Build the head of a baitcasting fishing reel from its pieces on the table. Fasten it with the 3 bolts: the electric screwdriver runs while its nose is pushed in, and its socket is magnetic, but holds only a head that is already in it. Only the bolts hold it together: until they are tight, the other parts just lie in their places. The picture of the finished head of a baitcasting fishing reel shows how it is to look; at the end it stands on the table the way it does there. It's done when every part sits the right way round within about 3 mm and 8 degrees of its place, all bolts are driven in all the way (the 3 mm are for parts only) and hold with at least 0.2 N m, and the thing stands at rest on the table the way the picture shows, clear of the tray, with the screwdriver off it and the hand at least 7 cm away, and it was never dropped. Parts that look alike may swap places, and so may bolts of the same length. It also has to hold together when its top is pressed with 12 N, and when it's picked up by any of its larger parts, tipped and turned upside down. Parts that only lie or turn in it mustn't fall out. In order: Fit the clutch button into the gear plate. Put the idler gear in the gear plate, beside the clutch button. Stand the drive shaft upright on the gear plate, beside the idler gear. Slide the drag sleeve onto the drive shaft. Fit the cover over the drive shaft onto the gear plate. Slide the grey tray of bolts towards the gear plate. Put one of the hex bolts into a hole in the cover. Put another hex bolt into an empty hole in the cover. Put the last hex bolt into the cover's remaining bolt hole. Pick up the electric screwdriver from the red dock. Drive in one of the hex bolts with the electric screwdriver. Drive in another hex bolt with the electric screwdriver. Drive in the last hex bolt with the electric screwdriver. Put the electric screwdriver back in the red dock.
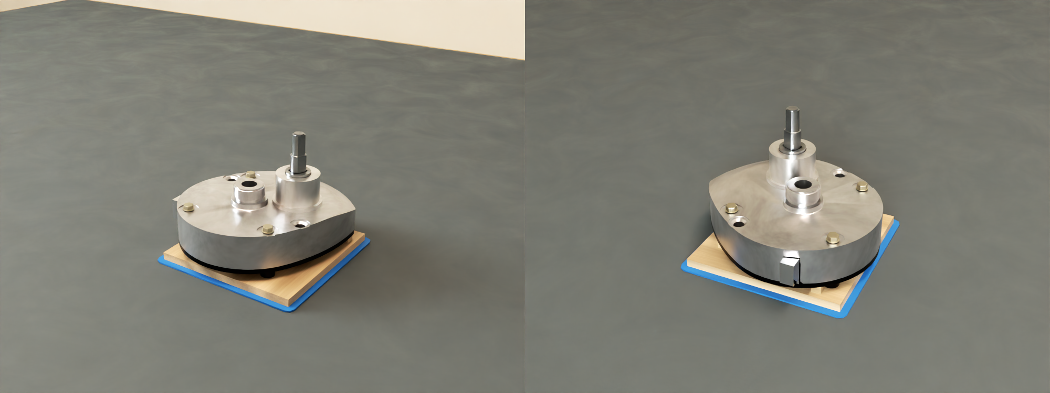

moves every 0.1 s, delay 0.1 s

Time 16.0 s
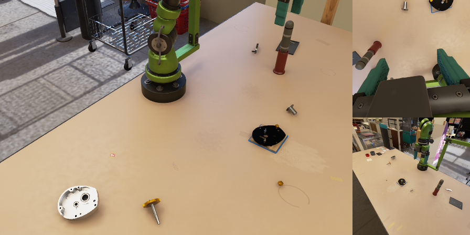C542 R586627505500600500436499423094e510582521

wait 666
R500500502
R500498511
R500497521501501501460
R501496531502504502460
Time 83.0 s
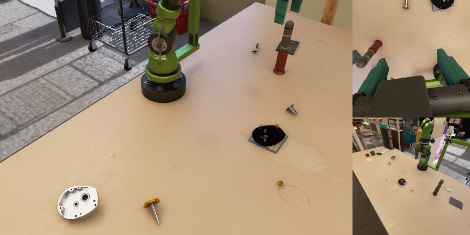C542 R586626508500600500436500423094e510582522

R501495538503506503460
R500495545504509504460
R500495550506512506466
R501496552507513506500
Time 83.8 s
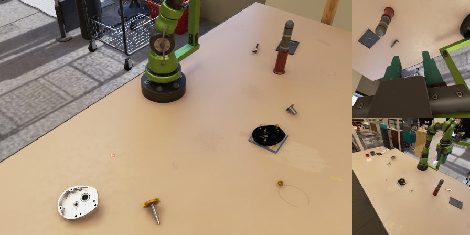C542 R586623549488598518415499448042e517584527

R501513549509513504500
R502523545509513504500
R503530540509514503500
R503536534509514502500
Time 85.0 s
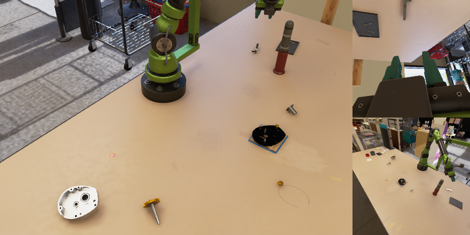C542 R589668591504579561400499507042e521586533

R504546513509513498500
R503544512507512498500
R502542510505510497500
R502537507503506498500e525517498
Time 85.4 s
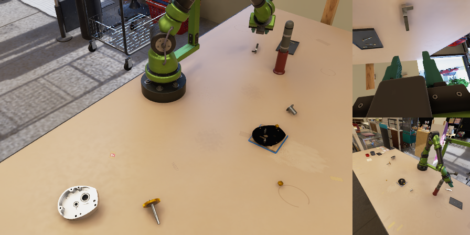C542 R590688597517571569403499525042e531591532

R501531505502503499500
R500524503
R500517500
R500509500
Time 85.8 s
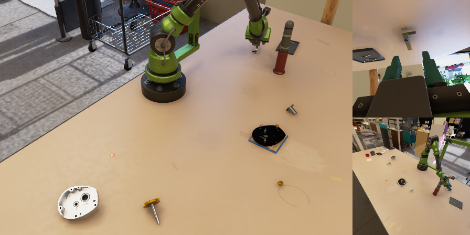C542 R590700600521568570404500529042e541598531

R500503500
hold
R500500499500501500500
hold
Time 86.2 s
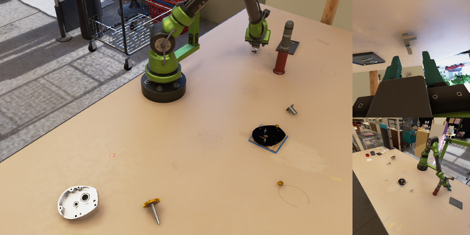C542 R590702600521568570404500529042e542599531

hold
hold
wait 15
R500504500500500500478
R500510500
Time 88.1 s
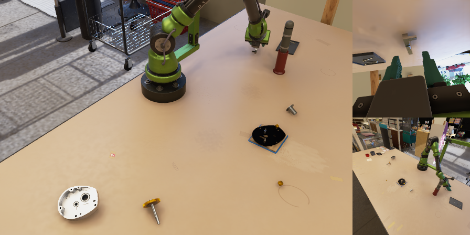C542 R590702599522568570405500530042e542599531

R500513500
R500513499500501500500
R500509499
R500504500
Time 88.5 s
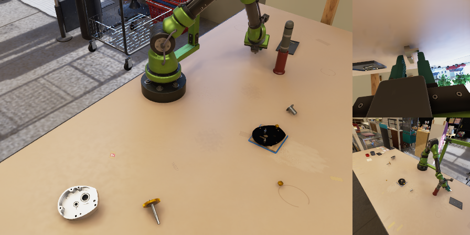C542 R590707599522568570405500531020e545602531

hold
hold
R500500500500500500480
hold
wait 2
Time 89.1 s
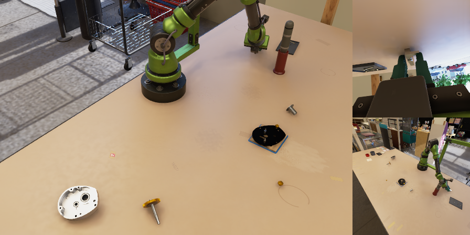C542 R590708599522568569405500531019e546603531

hold
hold
hold
hold
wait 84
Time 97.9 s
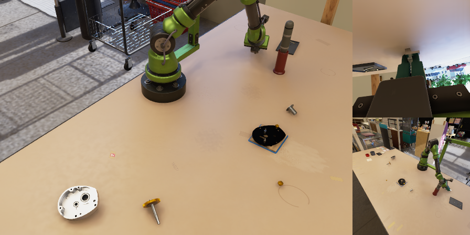C542 R590708599522568569405500531007e546603531

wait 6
R500494500
R500484500
R493478494497499501500
R481478486492497503500
R473483480487494504500e462473513
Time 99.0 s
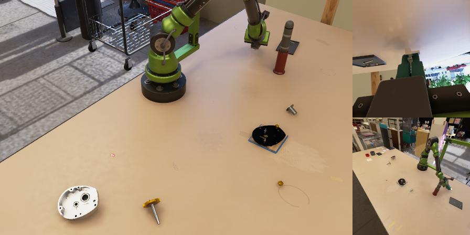C542 R589702598522570568405500530007e541598531

R469489476481491505500
R469492472477490506500
R471494468475491505500e468485512
R474496463474491504500e475489504
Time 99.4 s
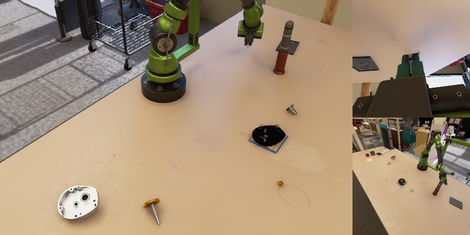C542 R576696588510586550402500519007e525588537

R480497457473490503500e483493499
R485497453473490503500e489495497
R491498451473490502500e495497496
R496499450472490500500e500500496
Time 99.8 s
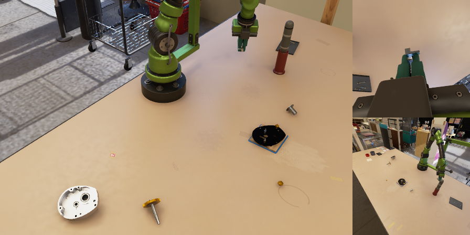C542 R567694570501599514400500505007e516584537

R500500450472490499500e505501497
R505500451473490499500e509503499
R510501453473490498500e515506500
R516502455473490496500e521509500
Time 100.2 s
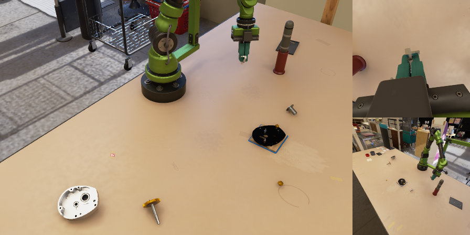C542 R567694548503596473401500489007e517584536

R522502458473490495500e526512503
R527503463474490494500
R530505468475490493500e531520510
R529508472478491494500e534522505
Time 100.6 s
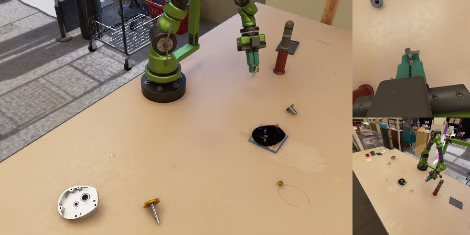C542 R576695530516578440403500475007e527589537

R526511477484494495500
R520514483491496497500
R511517490496497499500
R504515496
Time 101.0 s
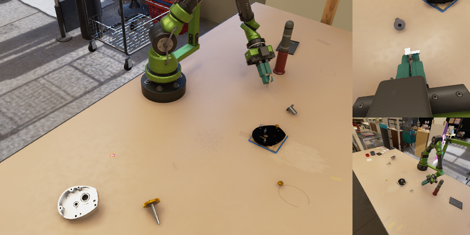C542 R587699520527560425406500466007e539598540

R501508499
R500502500500500500500
hold
hold
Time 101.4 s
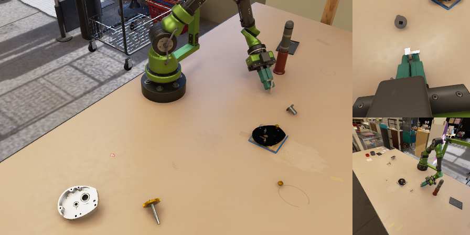C542 R588703519528559425407500464007e542601541

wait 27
R500501500499500499500e503503499
R500502500498500499500
R500503500498500499500
R500502500498500500500
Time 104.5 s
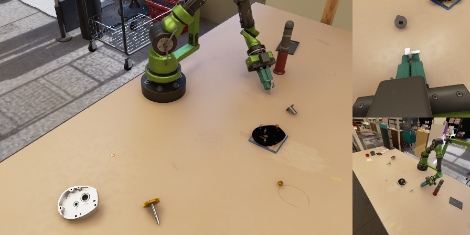C542 R588704519529558424407500464007e543602540

R500502500
hold
R500501501
R500501501
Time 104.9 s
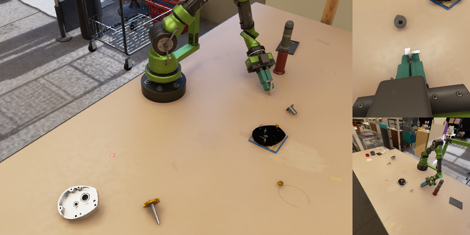C542 R588705519529557423407499465007e544603541

R500502500
R501502500
R500502500
R500500500
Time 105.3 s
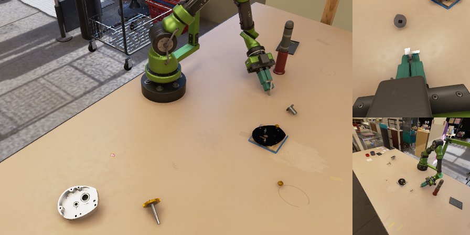C542 R588705519529556423406499465007e544603542

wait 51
R500500500500500500515
hold
hold
hold
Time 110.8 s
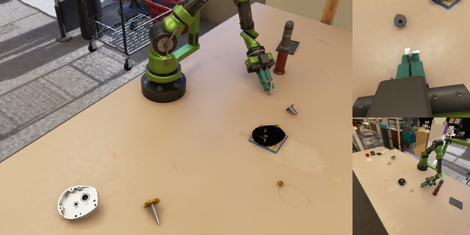C542 R588705519529557423407499464009e544603542

hold
hold
R499496504500500500520
R497490511e495494498
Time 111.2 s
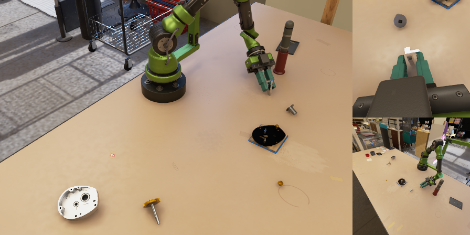C542 R588705519529557423407499464022e544603542

R496480512502500500500
R497469506505500501500
R499461502509500504500
R500456500515500506500
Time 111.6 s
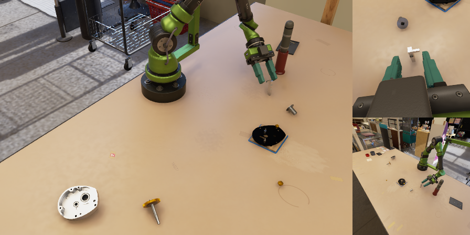C542 R587696523529560425407500464042e538597539

R500454499519500507500
R500454499521500508500
R500454500521500508500
R500454501521500508500
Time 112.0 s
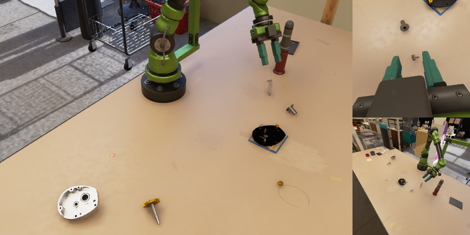C542 R587676523522580444407500464042e518584528

R500453500521500509500
R501452499521500509500
R502454494521500509500
R504458487521500509500
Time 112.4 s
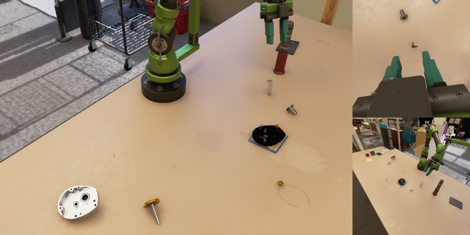C542 R587655523511595472406500465042e507581525

R506478483521500508500
R507512481521500508500
R506537484521500509500
R503547491521500509500
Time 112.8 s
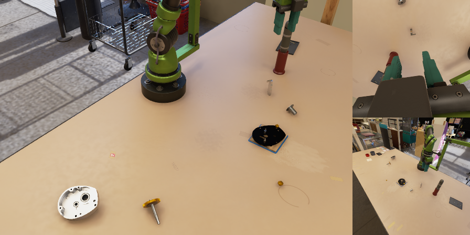C542 R589646516499600504406500465042e513583519

R501549497521500508500
R500550500521500508500
R500549500521500508500
R500548500521500508500
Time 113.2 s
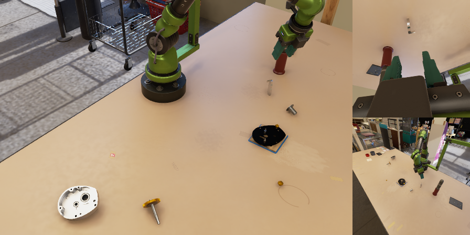C542 R590668514486592536407499464042e526590507

R500547499520500507500
R500544499518500506500
R500539499513501505500
R500534499508501503500
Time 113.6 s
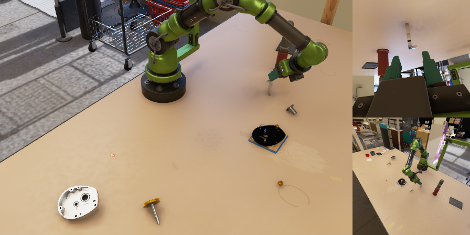C542 R590688514476575562407500464042e539606494

R500528499504500501500
R501522499
R501514499500500500500
R500506500
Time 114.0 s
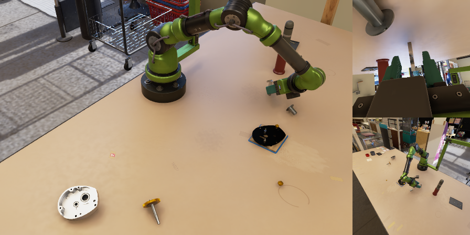C542 R590701513474569568406500465042e544616489

hold
hold
hold
hold
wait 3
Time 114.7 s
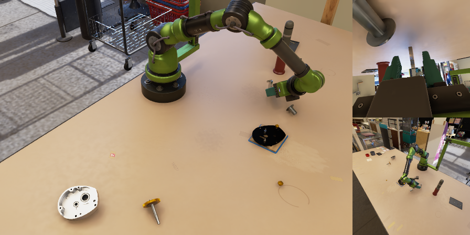C542 R590703513474569568406500465042e544616488

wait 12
R499503503500500500478
R498509507500499501500
R497512510
R496510510
R497506507
